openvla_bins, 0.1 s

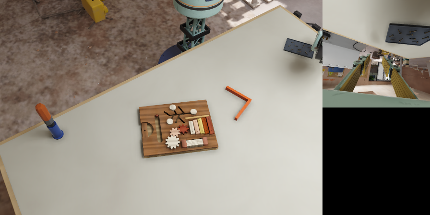R 835 -354 1429, 46 -37 81, -86 -42 30, 50. Base. Camera 1103, -1 -55 -83

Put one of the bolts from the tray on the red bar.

122 127 130 136 138 135 73 128 128 128
